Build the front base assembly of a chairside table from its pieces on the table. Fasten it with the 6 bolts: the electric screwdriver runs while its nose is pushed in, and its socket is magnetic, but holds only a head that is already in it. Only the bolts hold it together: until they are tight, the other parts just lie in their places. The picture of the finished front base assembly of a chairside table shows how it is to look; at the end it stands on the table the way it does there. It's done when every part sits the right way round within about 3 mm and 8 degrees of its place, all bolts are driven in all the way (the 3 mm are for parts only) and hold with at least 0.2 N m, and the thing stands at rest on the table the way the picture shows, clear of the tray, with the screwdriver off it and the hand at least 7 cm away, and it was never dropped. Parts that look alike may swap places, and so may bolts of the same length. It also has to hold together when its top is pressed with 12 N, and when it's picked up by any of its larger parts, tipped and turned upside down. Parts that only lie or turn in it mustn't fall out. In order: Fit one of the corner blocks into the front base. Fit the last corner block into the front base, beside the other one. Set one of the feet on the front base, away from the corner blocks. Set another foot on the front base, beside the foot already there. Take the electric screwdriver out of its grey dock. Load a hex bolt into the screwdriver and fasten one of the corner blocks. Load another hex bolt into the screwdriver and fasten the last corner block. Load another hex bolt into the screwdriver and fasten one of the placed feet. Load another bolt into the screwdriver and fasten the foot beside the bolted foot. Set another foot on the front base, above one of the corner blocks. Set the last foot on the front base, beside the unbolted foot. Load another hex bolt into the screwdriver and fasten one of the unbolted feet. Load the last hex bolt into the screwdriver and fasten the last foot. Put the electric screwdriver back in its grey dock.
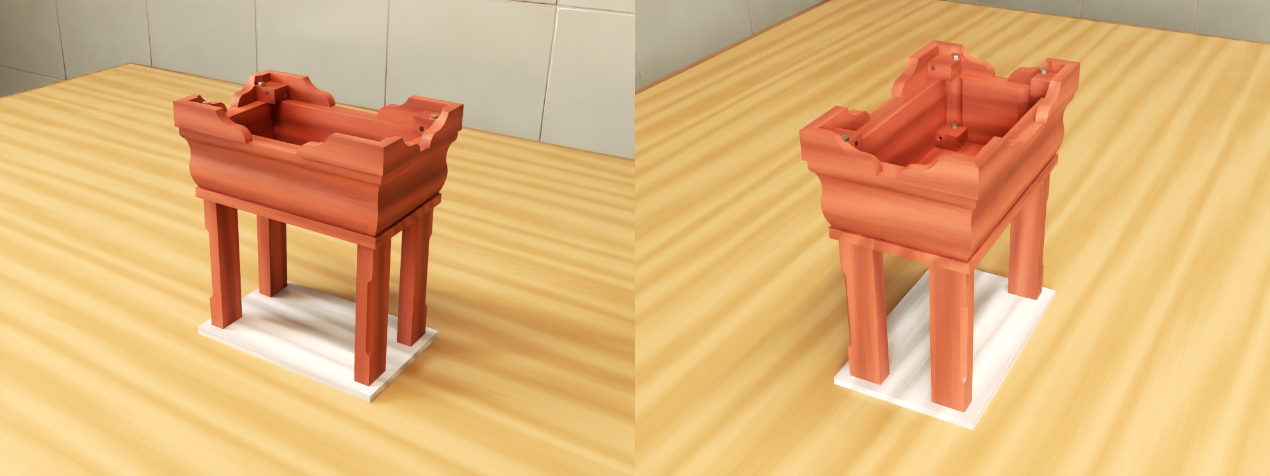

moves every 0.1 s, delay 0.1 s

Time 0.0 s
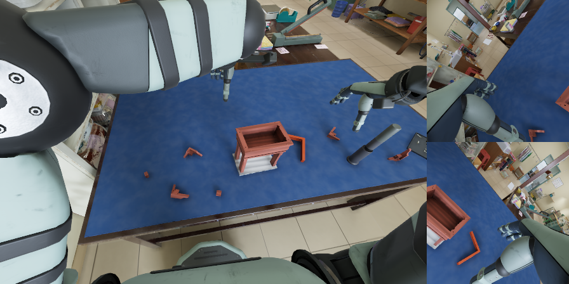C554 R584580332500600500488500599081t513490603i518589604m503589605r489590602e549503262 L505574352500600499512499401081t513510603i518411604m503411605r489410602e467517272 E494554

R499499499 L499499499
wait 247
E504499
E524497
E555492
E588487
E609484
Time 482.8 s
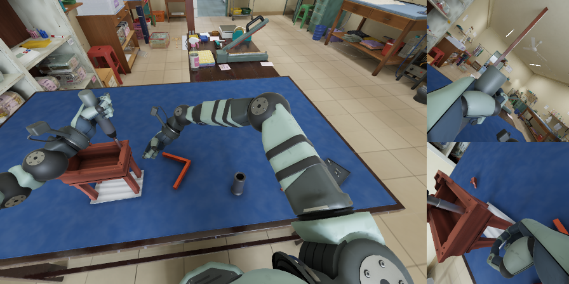C548 R441617333461520410443572541000t515534590i516543592m506537556r492535550e530561326 L436566343586487549550508414000t530445585i517470560m505470559r492474554e389545242 E477548

L501506499t499495497
hold
L501505500
L500505500
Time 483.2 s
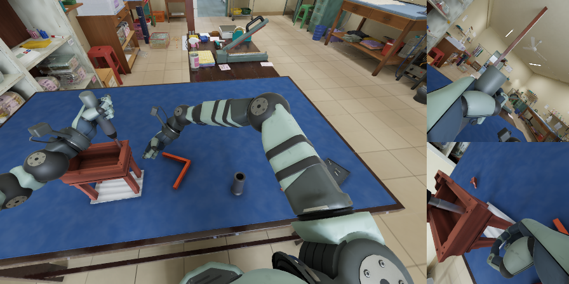C548 R441617334461520410443572541000t515534590i516543592m506537556r492535550e530561326 L436567343586488549550508414000t530445585i517470560m505470559r492474554e389545243 E477548

L500505500r499489489
hold
hold
L500505500m500492486
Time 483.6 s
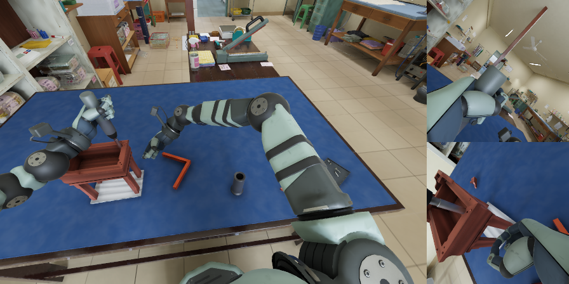C548 R441617334461520410443572541000t515534590i516543592m506537556r492535550e530561326 L436567343586488549550508414000t530445585i517470560m505470559r492474554e389545243 E477548

hold
L500505499
hold
L500505500
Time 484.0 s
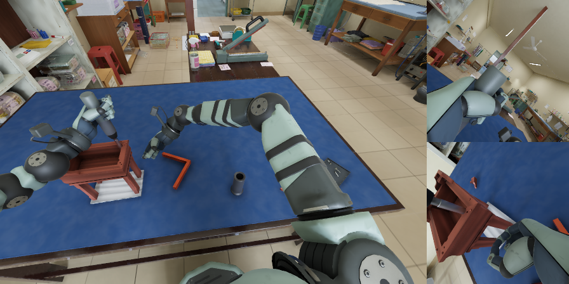C548 R441617334461520410443572541000t515534590i516543592m506537556r492535550e530561326 L436568343586488549550508414000t530445585i517470560m505470559r492474554e389545243 E477548

L500505500
hold
Lm500492486
hold
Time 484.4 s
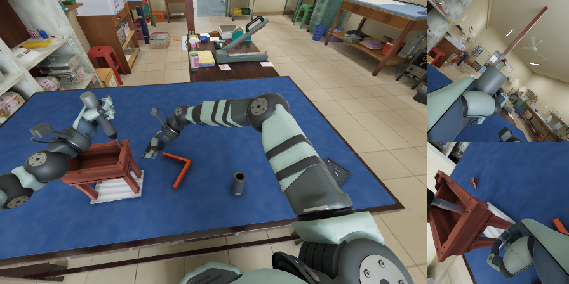C548 R441617334461520410443572541000t515534590i516543592m506537556r492535550e530561326 L436568343586488549550508414000t530445585i517470560m505470559r492474554e389545243 E477548

hold
hold
hold
L500506499
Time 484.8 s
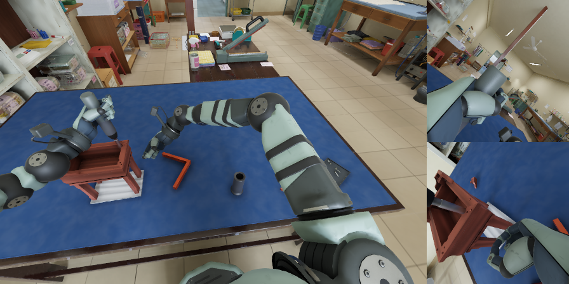C548 R441617334461520410443572541000t515534590i516543592m506537556r492535550e530561326 L436568343586488549550508414000t530445585i517470560m505470559r492474554e389545243 E477548

L500507499
L500508500
L500509500m499492486r498489489
Lt498494497
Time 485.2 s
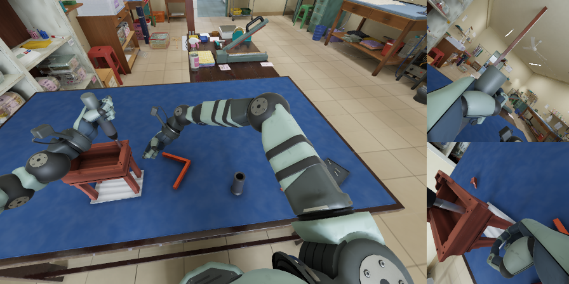C548 R441617334461520410443571541000t515534590i516543592m506537556r492535550e530561327 L436568343586488549550509414000t530445585i517470560m505470559r492474554e389546243 E477548

L499510500
hold
hold
L499510500m500492486
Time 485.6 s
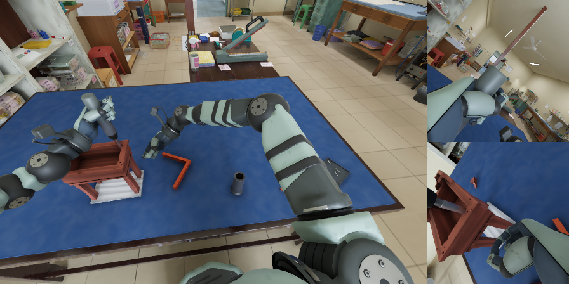C548 R441617334461520410443571541000t515534590i516543592m506537556r492535550e530561327 L436568343586488549550509414000t530445586i517470560m504470559r492474554e389546244 E477548

Lr499489489
hold
L499510500
hold
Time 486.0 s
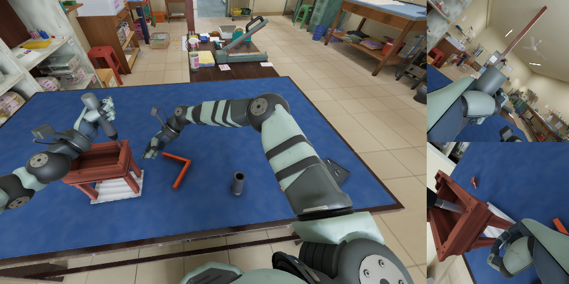C548 R441617334461520410443572541000t515534590i516543592m506537556r492535550e530561327 L436568343586488549550509414000t530445586i517470560m504470559r492474554e389546244 E477548

Lm501492486
L499510500
hold
L499510500t499494496r499489490
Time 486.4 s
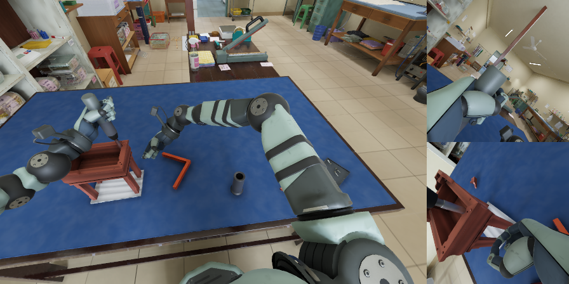C548 R441617334461520410443572541000t515534590i516543592m506537556r492535550e530561327 L436569343586488549550509414000t530445586i517470560m505470559r492474554e389546244 E477548

hold
hold
L499510500m500492486
Lt498494496
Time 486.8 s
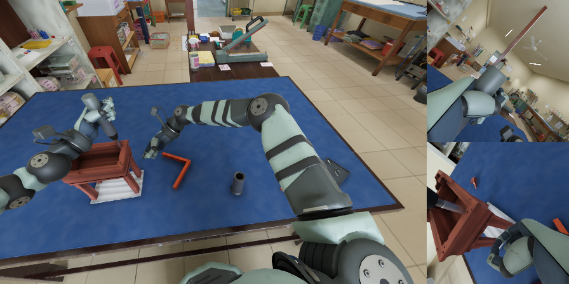C548 R441617334461520410443572541000t515534590i516543592m506537556r492535550e530561327 L436569343586489549550509414000t530445586i517470560m505470559r492474554e389546244 E477548

L499510500
hold
L499510500
Lm499492486
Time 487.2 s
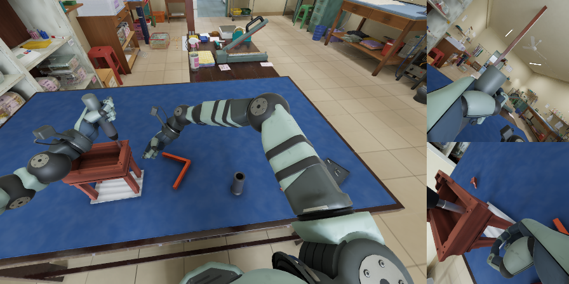C548 R441617334461520410443572541000t515534590i516543592m506537556r492535550e530561327 L436569343586489549550509414000t530445586i517470560m505470559r492474554e389546244 E477548

L499510500
hold
hold
L499510500r500489489
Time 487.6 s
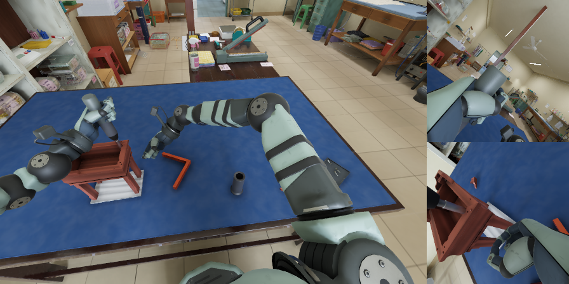C548 R441617334461520410443572541000t515534590i516543592m506537556r492535550e530561327 L436569343586489549550509414000t530445586i517470560m504470559r492474554e389546244 E477548

hold
L499510500
Lm500492486r499489489
hold
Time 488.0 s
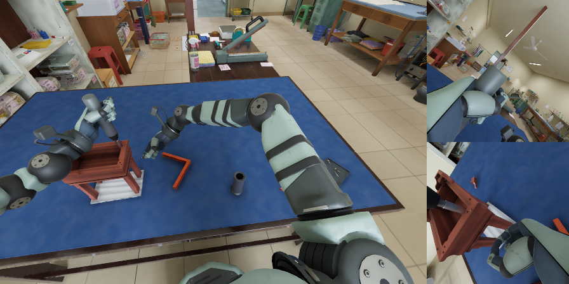C548 R441617334461520410443572541000t515534590i516543592m506537556r492535550e530561327 L436569344586489549550509414000t530445586i517470560m504470559r493474554e389546244 E477548

L499510500
Lt498495496
hold
hold
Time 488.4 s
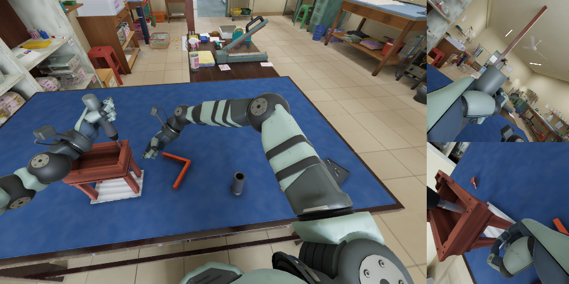C548 R441617334461520410443572541000t515534590i516543592m506537556r492535550e530561327 L436569343587489549550509414000t530445585i517470560m504470559r493474554e389546244 E477548

Lt498495497r498489489
hold
hold
hold
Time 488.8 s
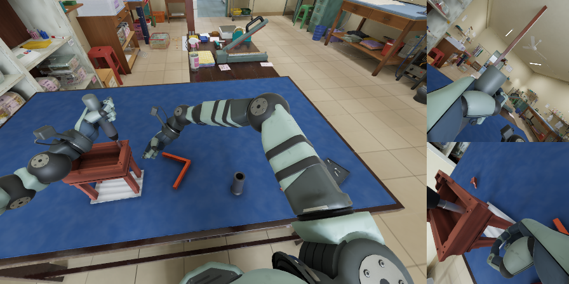C548 R441617334461520410443572541000t515534590i516543592m506537556r492535550e530561327 L436569343587489549550509414000t530445585i517470560m504470559r492474554e389546244 E477548

Lt498496498
Lm501492486
Lr499489490
hold
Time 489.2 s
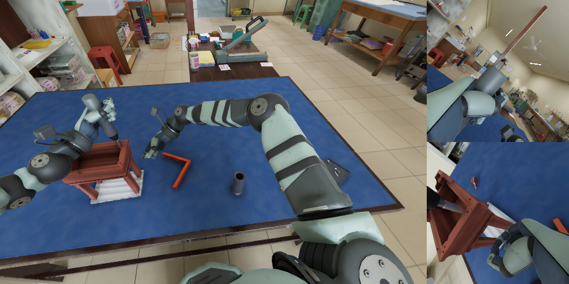C548 R441617334461520410443572541000t515534590i516543592m506537556r492535550e530561327 L436569343587489549550509414000t530445585i517470560m505470559r492474554e389546244 E477548

hold
hold
Lm500492486
hold
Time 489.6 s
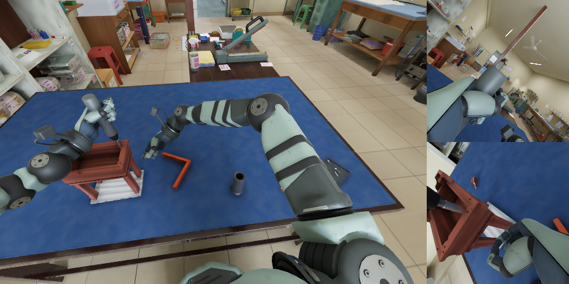C548 R441617334461520410443572541000t515534590i516543592m506537556r492535550e530561327 L436569343587489549550509414000t530445585i517470560m505470559r492474554e389546244 E477548

Li500494484
Lm499492486
hold
L499507500
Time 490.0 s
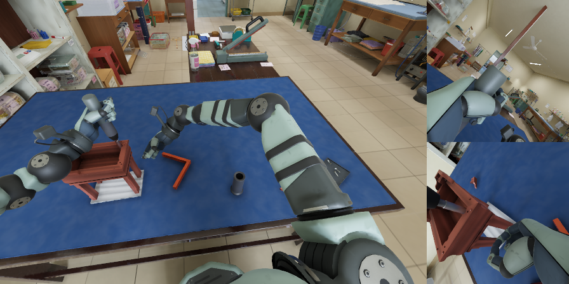C548 R441617334461520410443571541000t515534590i516543592m506537556r492535550e530561327 L436569343586489549550509414000t530445585i516470559m504470559r492474554e389546244 E477548

L499503500
L497500499501500496500
L494498498501500495500i501493485
L490499497501500493500t499495497
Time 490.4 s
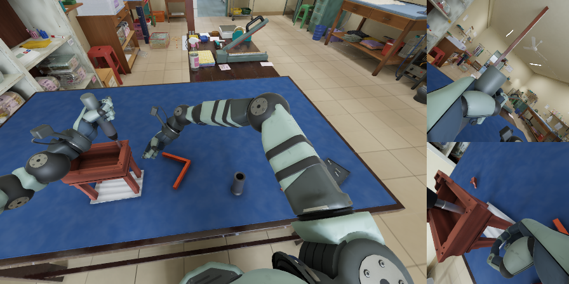C548 R441617334461520410443572541000t515534590i516543592m506537556r492535550e530561326 L435568343586487549550507414000t529445585i516470559m504470559r492474554e389546243 E477548

L487499496502500491500
L485500496502500490500m501492486
L483501496502500488500
L480501496503500487500
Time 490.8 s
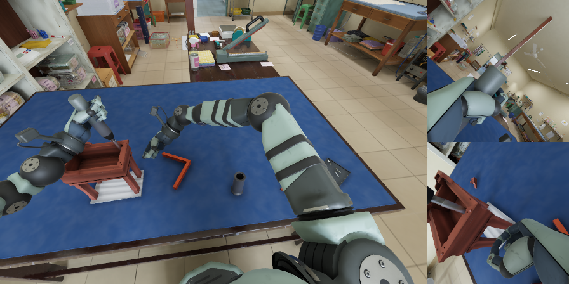C548 R441617334461520410443572541000t515534590i516543592m506537556r492535550e530561326 L430567342584475549551503414000t530445585i516470559m505470559r492474554e387549241 E477548

L478501496503500486500i502493485
L477503496503500485500
L478505495503500485500
L481505496502500487500
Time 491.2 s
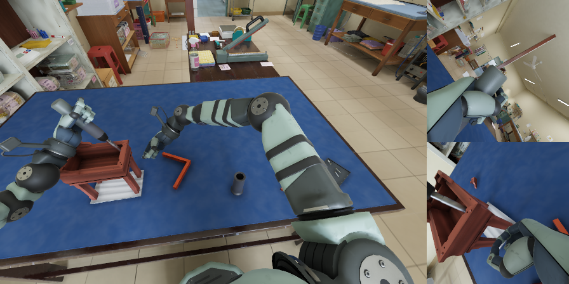C548 R441617334461520410444572541000t515534590i516543592m506537556r492535550e530561326 L420566340576456547551496414000t530445585i517470559m505470559r492474554e384556240 E477548

L485503496502500490500
L490497497
L495491498
L499491498501500500500
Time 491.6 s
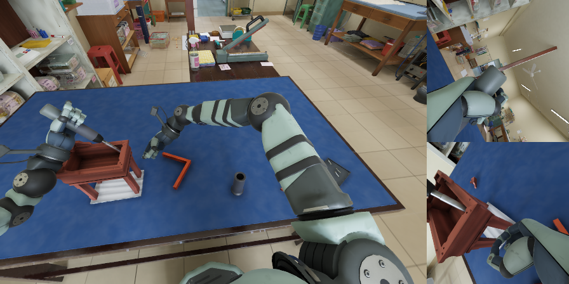C548 R441617333461520410444572541000t515534590i516543592m506537556r492535550e530561326 L413566339571446546550491414000t530445585i517470559m505470559r492474554e382561239 E477548

hold
L501498499m500492486
hold
hold
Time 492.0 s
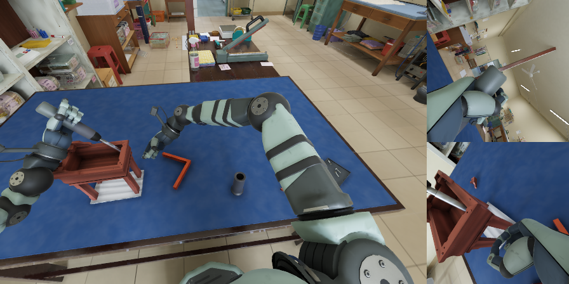C548 R441617333461520410443572541000t515534590i516543592m506537556r492535550e530561326 L413565339570446546550492414000t530445585i517470559m505470559r492474554e382561239 E477548

Li501493485
Lr499489489
hold
hold
hold
hold
hold
hold
hold
hold
hold
Lr499489490
hold
hold
hold
hold
hold
hold
hold
hold
hold
Li501493486m499491486
hold
hold
hold
Lm500491486r500489490
hold
Lm501491486
hold
Li502493486r499489490
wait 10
Lr498489490
hold
hold
hold
hold
Li501493486
hold
hold
hold
Lr500489490
Lm500491487
hold
hold
hold
hold
hold
Lt499494497
hold
Lr499489490
hold
hold
hold
hold
hold
hold
Li501493485
Lt498494496
Lr498489490
hold
Lm500492486
hold
Lt498495496
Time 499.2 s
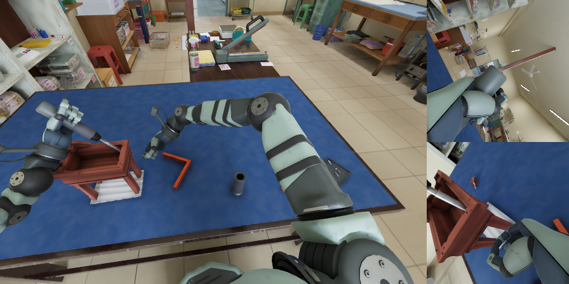C548 R441617333461520410444572541000t515534590i516543592m506537556r492535550e530561326 L413565339570446546550492414000t530445585i516470559m504470559r492474554e382561239 E477548

hold
hold
Li502493485r500489489
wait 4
Lr499489490
R502499499 L502497499
R506498499 L502493499
R511496499 L501486500t499496498
R519494499t500500499i500500499m500500501r500499501 L502478500
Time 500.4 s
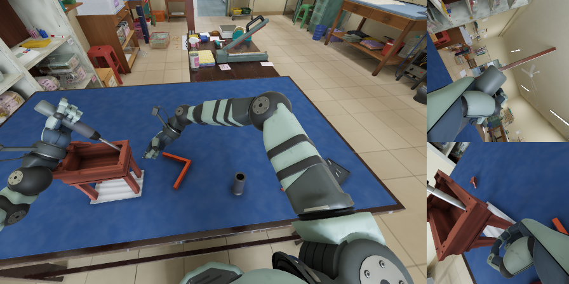C548 R442617333461520410444572541000t515534590i516543592m506537556r492535550e531560326 L413563339570446546550492414000t530445585i517470559m504470559r492474554e383560238 E477548

R526493500502500501500t500495500i499506500m500500502r500499504 L504472499
R533493501504501502500t500492500i499510500m499499506r500499505 L511467500
R539493501505501503500 L519465503499501502500
R545493502507500503500m500499503r500500502 L529468505499503504500
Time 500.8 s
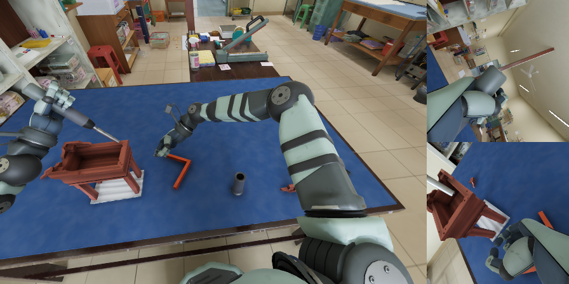C548 R454614334459523412443569544002t515529590i515550592m505536561r492534554e540554326 L415551339571446546550492414000t530445586i517470559m504470559r492474554e383554235 E477548

R548494503509500503500m500500501 L537474506500504506500
R549495504511500504500 L540480508500504507500
R549496504512500504500 L540484509500504507500m501491486
R549497503513500503500 L541487510499505508500
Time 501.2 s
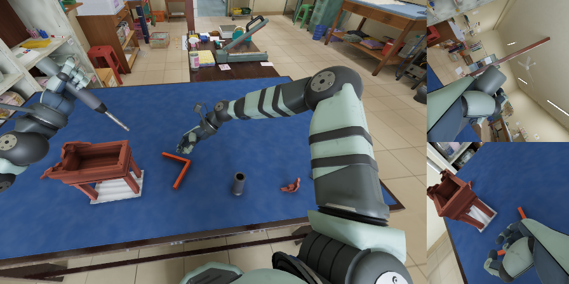C548 R475612336457533416439558554006t515526590i515553592m505536562r492534555e556545322 L431541343578453542545496411000t530445586i517470559m504470559r492474554e387545238 E477548

R548499503514500503500 L543488509500505508500
R548500503514500502500 L544489509500505508500
R549500503514500502500 L543491510500505508500
R549500503514500501500 L542493509500505508500
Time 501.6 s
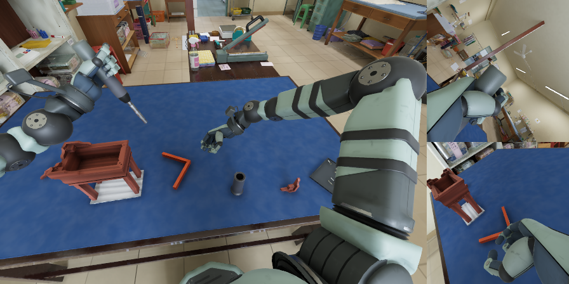C548 R496613339455548425437543565006t515526590i515553592m505536562r492534555e570538315 L450537348586462535538500407000t530445586i517470559m505470559r492474554e395538246 E477548

R548501504514499500500 L542494508499505508500
R547501505515499500500 L542494508499505508500
R547501505515499499500 L543494509500505508500
R547502505514499498500 L544494510500505508500m500491486
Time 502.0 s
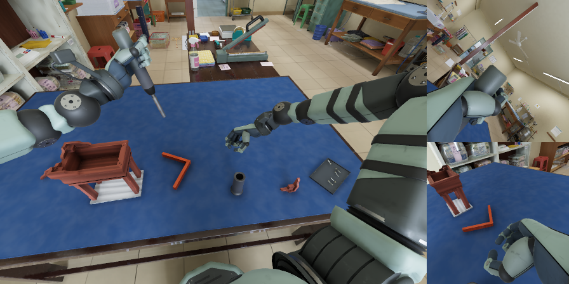C548 R517614342454563438437526573006t515526590i515553592m505536562r492534555e582534306 L468535352592473528530504405000t530445586i517470559m505470559r492474554e404533253 E477548

R547503505514498497500 L544494510500505507500i501493486
R547504503514498497500 L543495510500505507500
R547504502514498497500e503494491 L542495509500504507500
R547504503513498496500e493492499 L538495508500503506500
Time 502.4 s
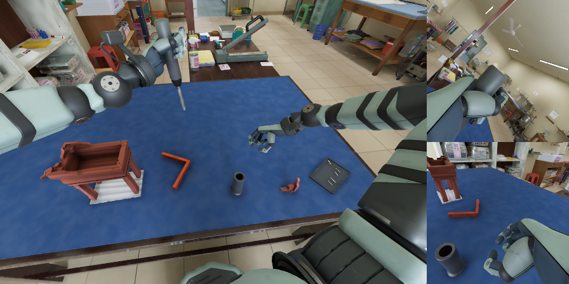C548 R538616345458577452436512576006t515526590i515553592m505536562r492534555e589532298 L488534358596483520522506403000t530445586i517470559m505470559r492474554e416531261 E477548

R546503505512498495500e489495505 L533495506500503505500
R544504505512497494500e492500508 L524496504
R544505505511497494500 L516496502
R544506505510497494500 L508498500500500501500
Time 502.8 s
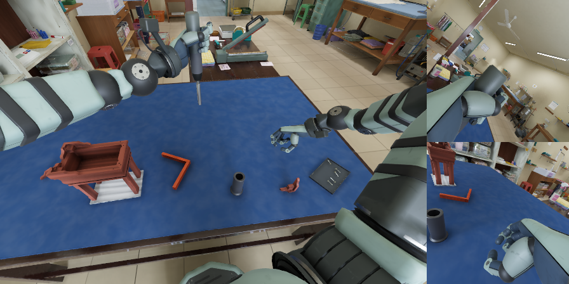C548 R559619348466588466433502575006t515526590i515553592m505536562r492534555e585529298 L501533361598489517518507402000t530445586i517470559m505470559r492474554e427530267 E477548

R545507505510497494500e508513505 Lr498489490
R546508504509497493500 L499498498m500491487
R545509504508496493500
R544510505508496494500 Lr499489490
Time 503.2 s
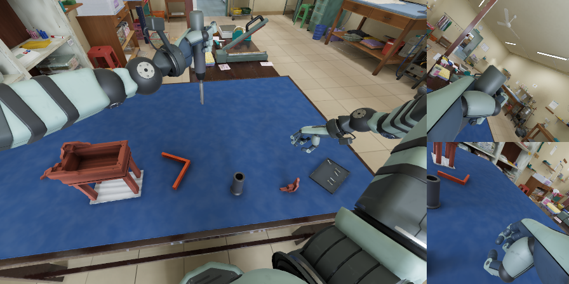C548 R580623352476595478430498571006t515526590i515553592m505536562r492534555e589534299 L503533361598489517518507402000t530445586i516470559m505470559r492474554e428530267 E477548

R544511505507496494500
R545512504506496493500
R545513504505496493500
R543514505505496494500
